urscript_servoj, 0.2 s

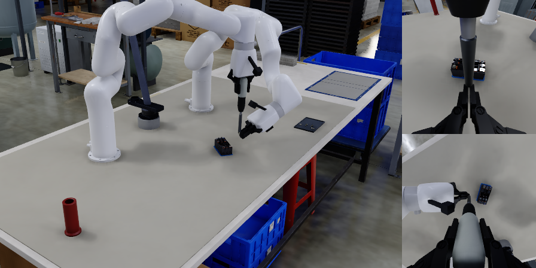R joints 25 14 23 95 -7 72 75, 444 57 265, 2 -1 -100, -42 -91 0, 36. L joints -9 36 20 114 49 70 -143, 458 80 64, -44 -77 -47, -87 50 0, 3. Camera 1234 -1352 788, -52 75 -41, 82 58 2
servoj([0.4378, 0.2469, 0.4093, 1.6503, -0.1240, 1.2581, 1.3070]) # right
rq_move(152) # right
servoj([-0.1555, 0.6225, 0.3436, 1.9827, 0.8501, 1.2161, -2.5040]) # left
rq_move(247) # left

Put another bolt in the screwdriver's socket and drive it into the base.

servoj([0.4381, 0.2464, 0.4094, 1.6489, -0.1248, 1.2606, 1.3082]) # right
rq_move(255) # right
rq_move(255) # left
